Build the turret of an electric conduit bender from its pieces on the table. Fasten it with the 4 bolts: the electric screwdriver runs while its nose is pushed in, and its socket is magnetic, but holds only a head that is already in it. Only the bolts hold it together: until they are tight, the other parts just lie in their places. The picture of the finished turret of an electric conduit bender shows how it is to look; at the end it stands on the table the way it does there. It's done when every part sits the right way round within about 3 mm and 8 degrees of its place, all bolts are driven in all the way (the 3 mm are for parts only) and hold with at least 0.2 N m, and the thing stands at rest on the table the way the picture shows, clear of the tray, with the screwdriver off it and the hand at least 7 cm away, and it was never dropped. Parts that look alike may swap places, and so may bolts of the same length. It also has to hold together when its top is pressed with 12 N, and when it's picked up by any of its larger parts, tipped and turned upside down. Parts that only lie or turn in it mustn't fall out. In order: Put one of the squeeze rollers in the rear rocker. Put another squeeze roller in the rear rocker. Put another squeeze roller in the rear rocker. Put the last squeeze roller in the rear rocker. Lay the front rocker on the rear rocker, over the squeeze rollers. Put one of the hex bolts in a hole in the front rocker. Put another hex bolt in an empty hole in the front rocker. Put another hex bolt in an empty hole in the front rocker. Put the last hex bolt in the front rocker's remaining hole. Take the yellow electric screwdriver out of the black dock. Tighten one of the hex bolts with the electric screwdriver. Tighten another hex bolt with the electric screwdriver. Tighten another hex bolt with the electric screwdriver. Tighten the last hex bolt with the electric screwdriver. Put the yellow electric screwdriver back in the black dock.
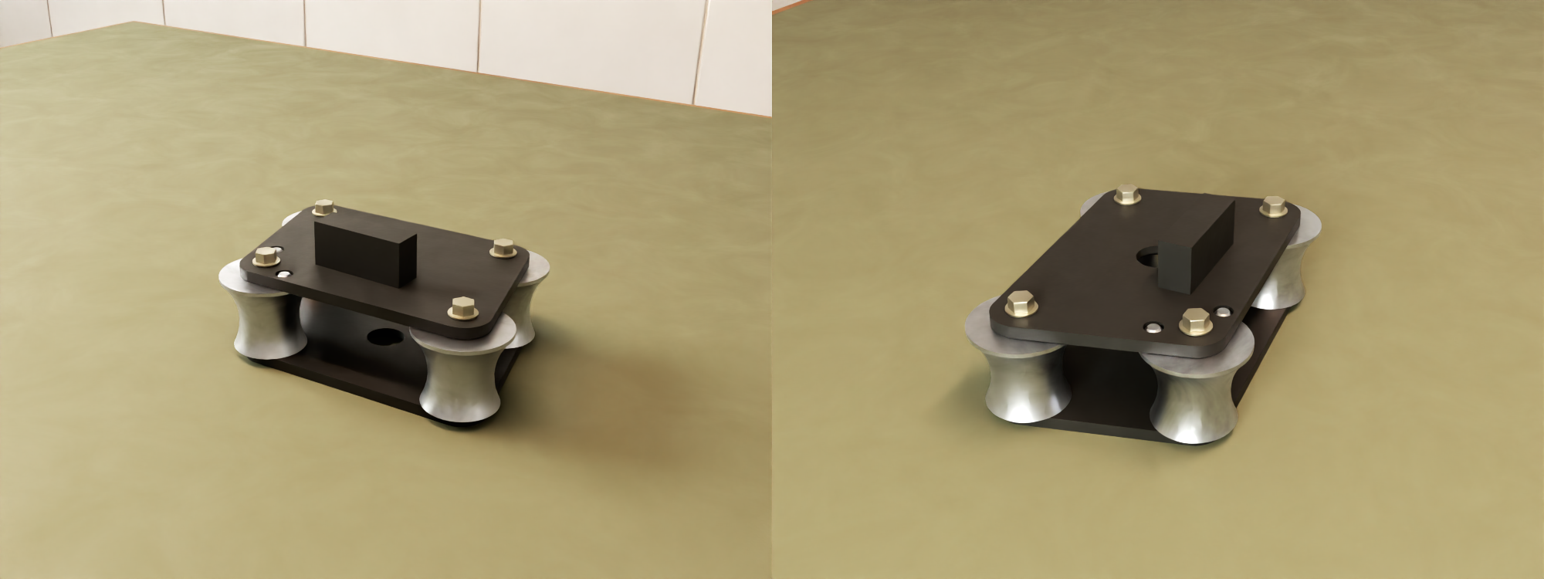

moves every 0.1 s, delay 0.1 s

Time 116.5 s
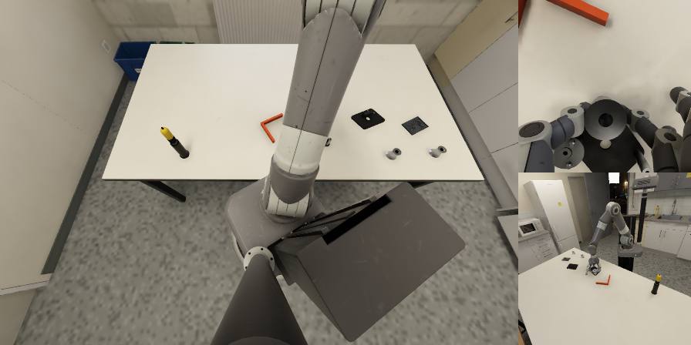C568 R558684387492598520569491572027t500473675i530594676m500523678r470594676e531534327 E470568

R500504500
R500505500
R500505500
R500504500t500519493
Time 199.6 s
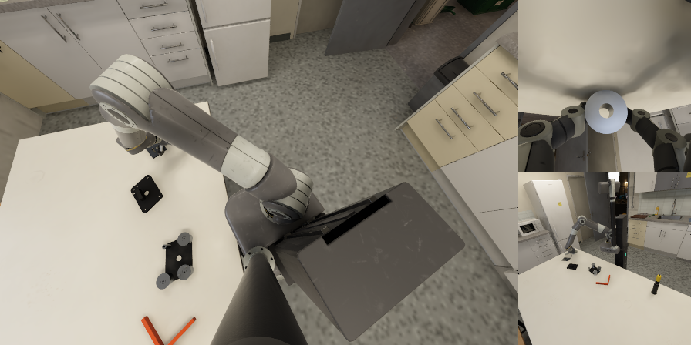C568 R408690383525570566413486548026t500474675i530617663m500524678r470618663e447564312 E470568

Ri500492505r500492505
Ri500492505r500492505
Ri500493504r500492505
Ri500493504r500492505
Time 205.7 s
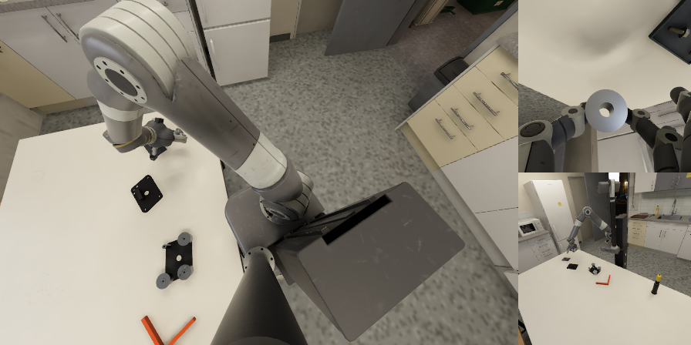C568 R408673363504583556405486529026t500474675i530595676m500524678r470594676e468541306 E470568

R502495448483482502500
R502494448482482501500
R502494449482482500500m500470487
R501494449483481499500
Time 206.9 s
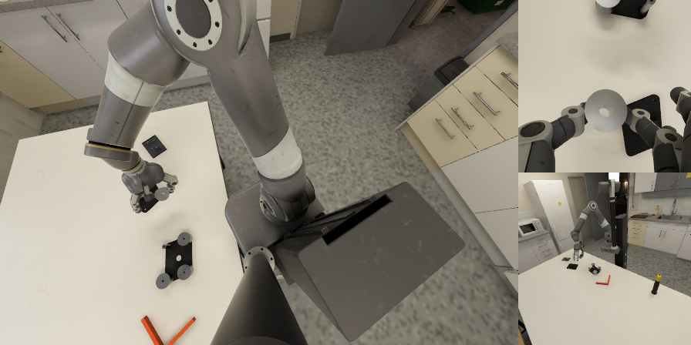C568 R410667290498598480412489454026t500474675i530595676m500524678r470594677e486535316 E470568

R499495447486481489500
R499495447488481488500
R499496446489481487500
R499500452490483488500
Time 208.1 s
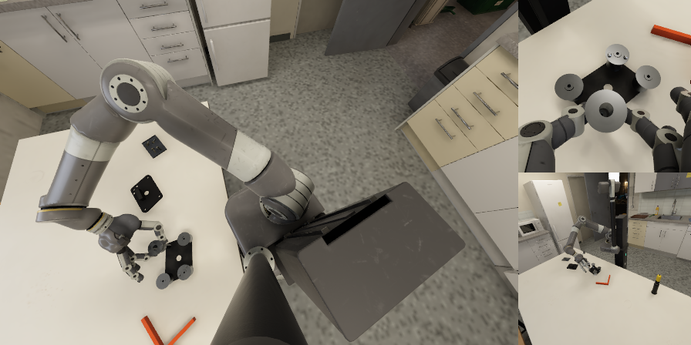C568 R412675245549579463446494416026t500474675i530595676m500524678r470594677e447567317 E470568

hold
hold
R500499500
hold
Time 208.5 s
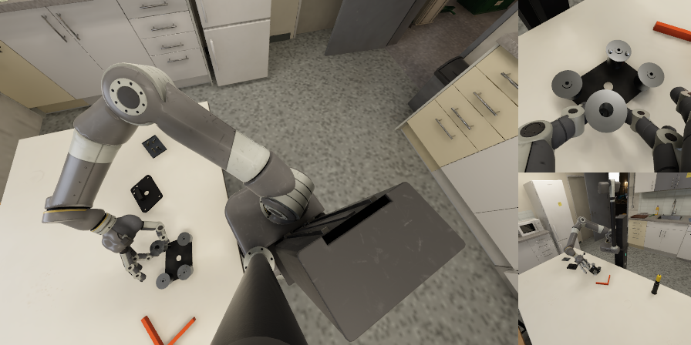C568 R412677245549579463446494416026t500474675i530595676m500524678r470594677e446568317 E470568

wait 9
R500500501499500499500
R501502502498500498500
R501504503
R500504501
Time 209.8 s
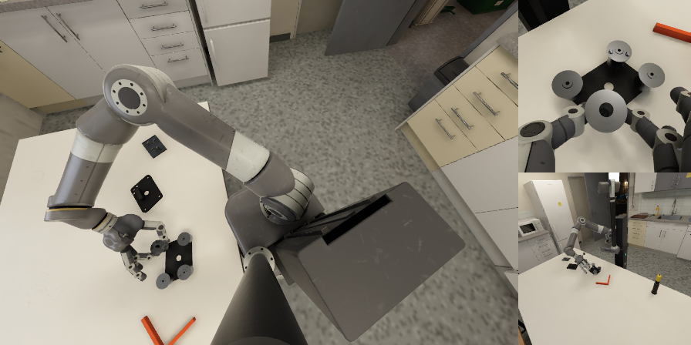C568 R412678245550577461446493416026t500474675i530595676m500524678r470594677e446570318 E470568

R500504500
R500504500
R500504500
R500505500
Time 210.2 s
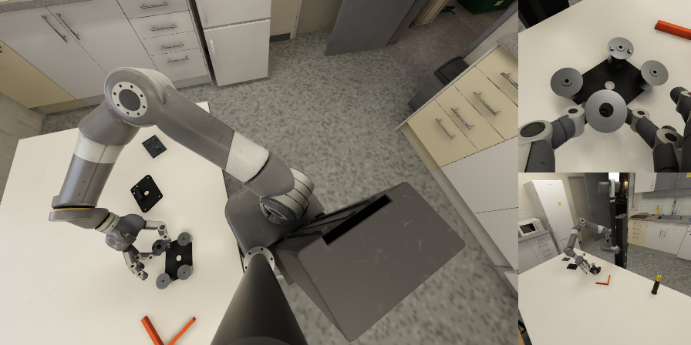C568 R412680245550577461446493416026t500474675i530595676m500524678r470594677e445571318 E470568

R500505500
R500504501
R500504501
R500504500
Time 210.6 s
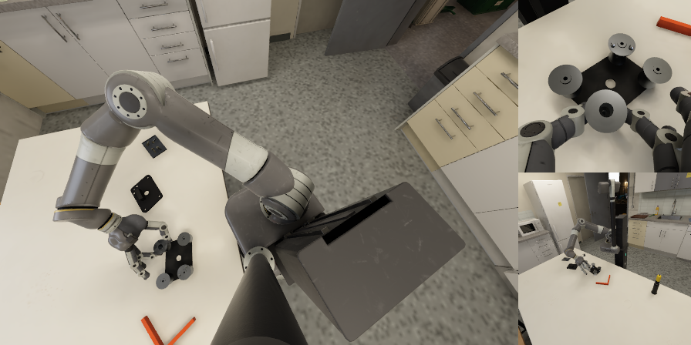C568 R412683245550577461446493416026t500474675i530595676m500524678r470594677e444573318 E470568

R500504500
R500504500
R500505500
R500499500
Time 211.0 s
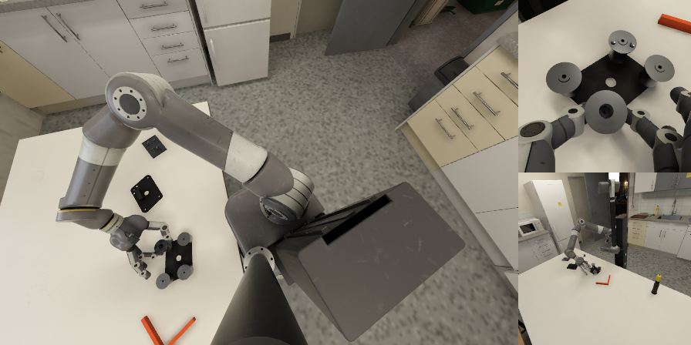C568 R412684245550577461446493416026t500474675i530595676m500524677r470594677e443574318 E470568

hold
hold
hold
hold
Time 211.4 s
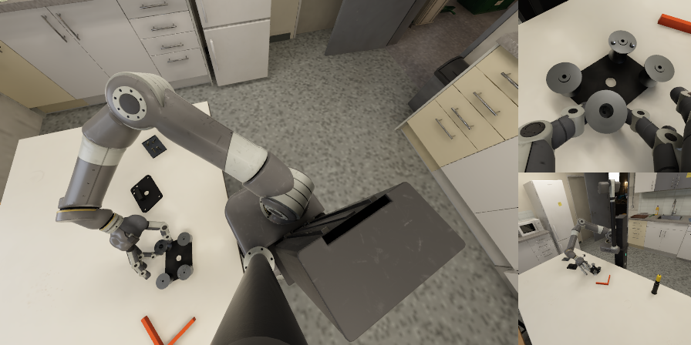C568 R412684245550577461446493416025t500474675i530595676m500523677r470594677e443574318 E470568

hold
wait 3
R500500499503500500500
R500500498506501501500
R500500498504500504500
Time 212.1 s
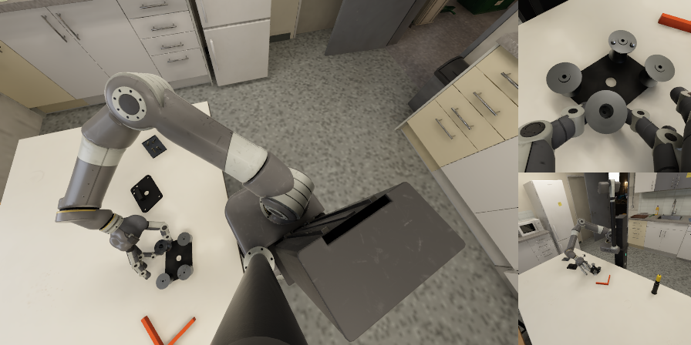C568 R412684245550578463446495416025t500474675i530595676m500523677r470594677e443573317 E470568

R501500500499500506500
R501501501495500504500
R500502502493500500500
R499503503494500497500
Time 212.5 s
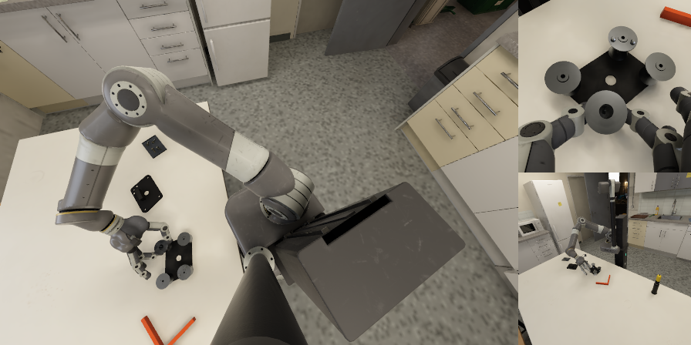C568 R412684245546581463446492416025t500474675i530595676m500523677r470594677e445570318 E470568

R499503502497500494500
R498504500502500494500
R498505499506500496500
R499505498507499500500
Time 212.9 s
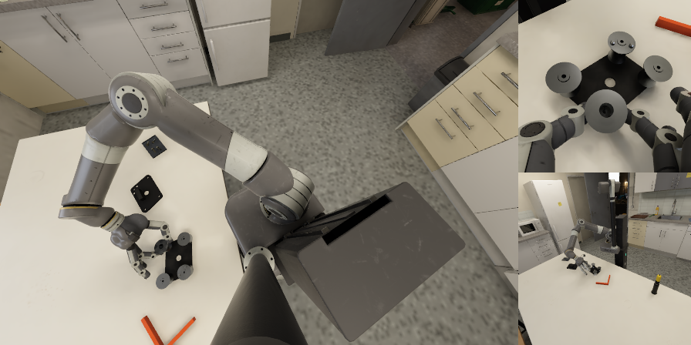C568 R412684245551576460445492417025t500474675i530595676m500523677r470594677e443575319 E470568

R500499500498500501500
Rm500472488
Rt500520493
hold
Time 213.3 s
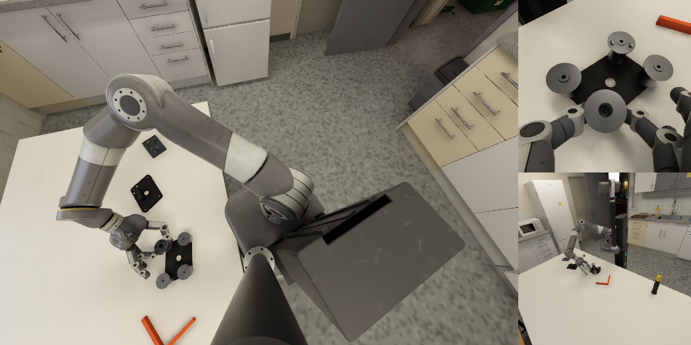C568 R412684245552576460445493417025t500474675i530595676m500523677r470594677e443575318 E470568

hold
hold
hold
hold
hold
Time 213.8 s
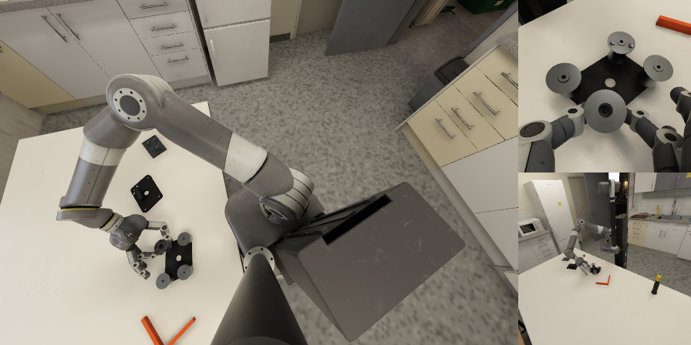C568 R412684245552576460445493416025t500474675i530595676m500523677r470594677e443575318 E470568

R500500499504500501500
R500500498508500502500
R501501498505500504500
R502501500499500506500
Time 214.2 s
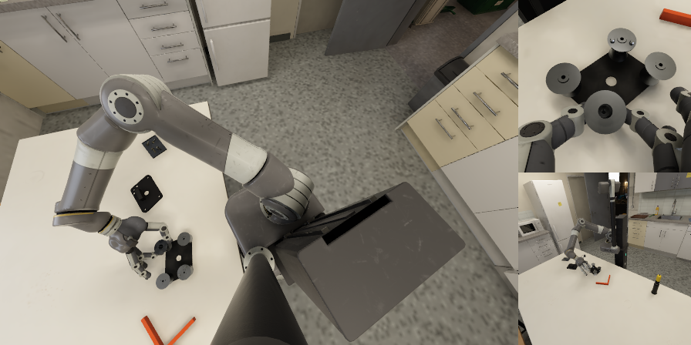C568 R412684245550579466446498416025t500474675i530595676m500522677r470594677e443572315 E470568

R501502502495500504500
R500503502493500500500
R499501502494500496500
R498500501498500494500
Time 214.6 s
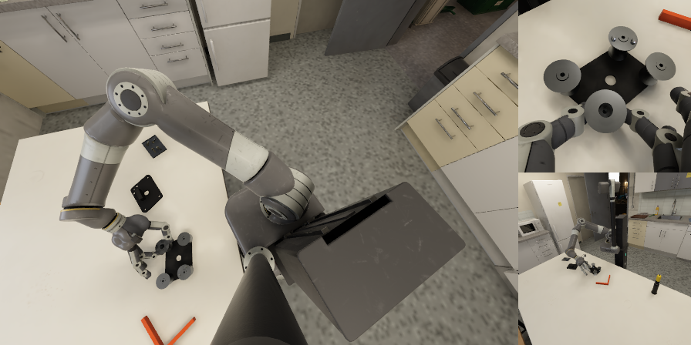C568 R412685245548578460446490417025t500474675i530595676m500523677r470594677e445572319 E470568

R497501500502500494500
R497502499505500496500
R499502498507500500500
R500501498506500504500
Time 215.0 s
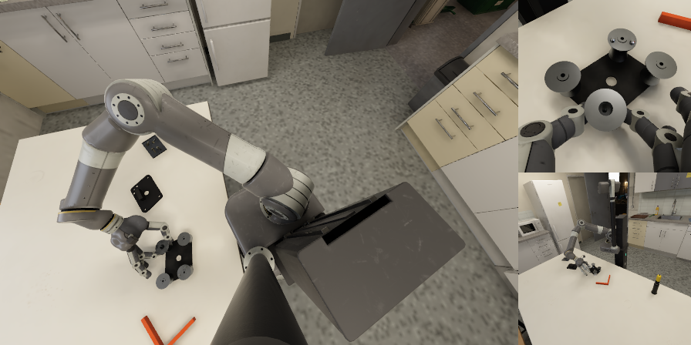C568 R412686245553576463445497416025t500474675i530595676m500523677r470594677e441576316 E470568

R501501499502500507500
R501502500498500507500
R501502502495500504500
R500501503493500500500
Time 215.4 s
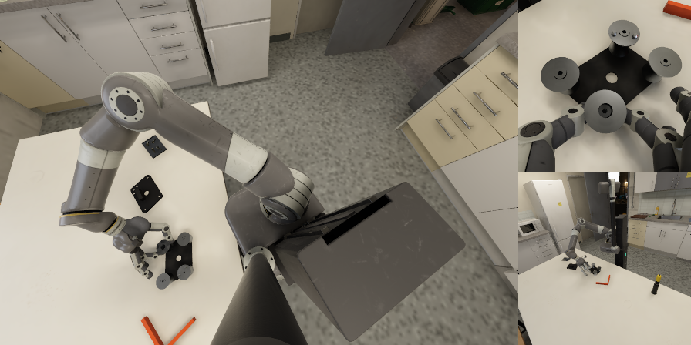C568 R412687245546581464446494416025t500474676i530595676m500523677r470594677e444572316 E470568

R499502502495500496500
R498503501498500493500
R498503500502500494500
R498503499505500496500
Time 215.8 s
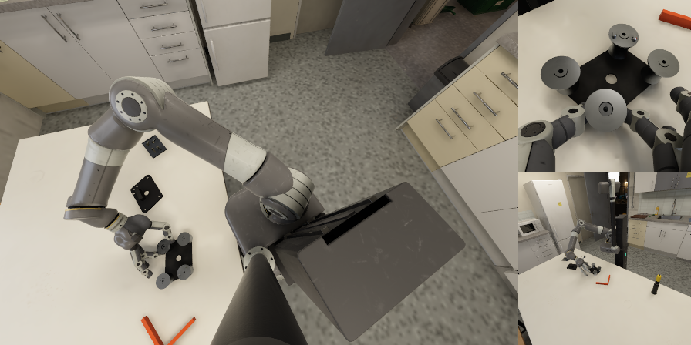C568 R412688245552575459445493417025t500474675i530595676m500523677r470594677e442577319 E470568

R499502498507500500500
R500500500500500500500
R499501501499500498500
hold
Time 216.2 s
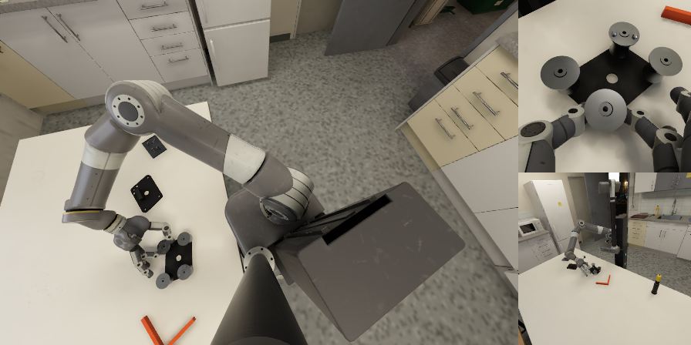C568 R412689246553576461445495416025t500474676i530595676m500523677r470595676e441577317 E470568

R499499500
R499500500
R499500500
hold
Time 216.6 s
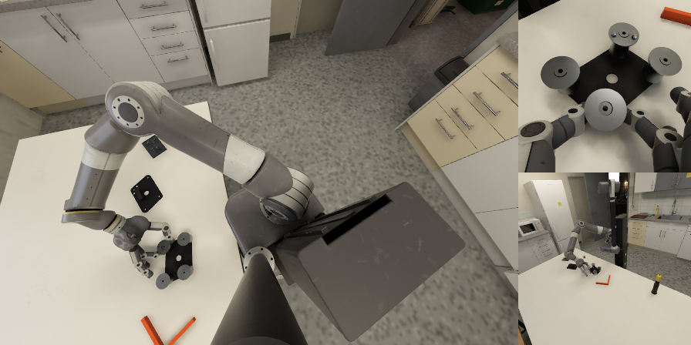C568 R411688245553576462446496416025t500474676i530595676m500523677r470595676e441577317 E470568

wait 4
R499500500502500499500
R498501499503500497500
R498502499503501496500
R499503499502501499500m500472488
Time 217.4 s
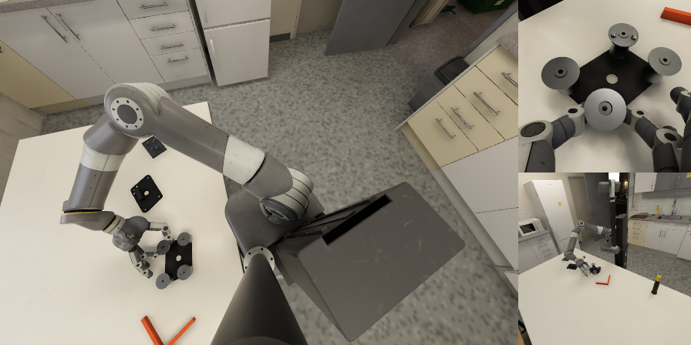C568 R411688245554575462445497416025t500474676i530595676m500523677r470595676e440578316 E470568

R500503500500500502500
R500503501497500501500
R499502502495500498500t500520492
R497501502497500495500
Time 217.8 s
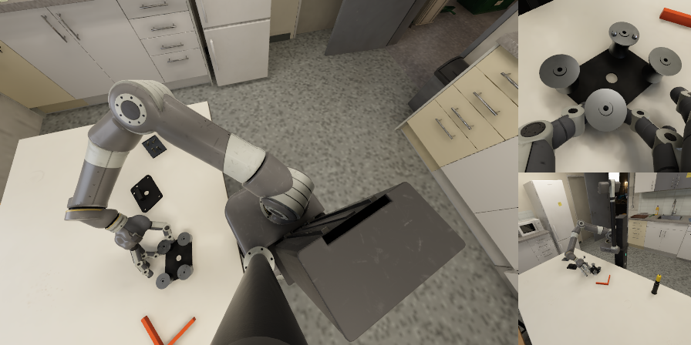C568 R411689245552575459446492417025t500474676i530595676m500523677r470594676e441578318 E470568

R496502501500500493500
R496502500503500494500
R498503498507500496500t500519493
R500500500500500501500
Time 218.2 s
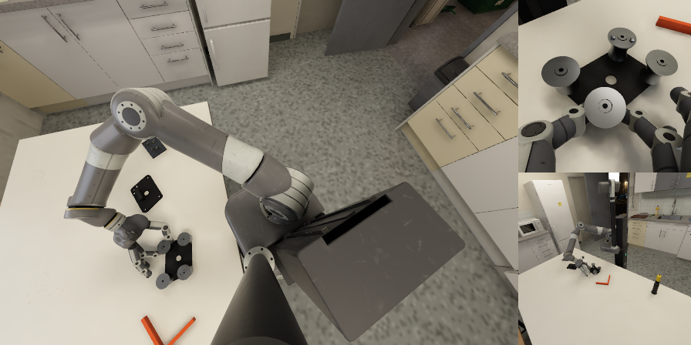C568 R411688245557570458445495417022t500475675i530595676m500521677r470595676e438582318 E470568

Rm500473488
hold
hold
hold
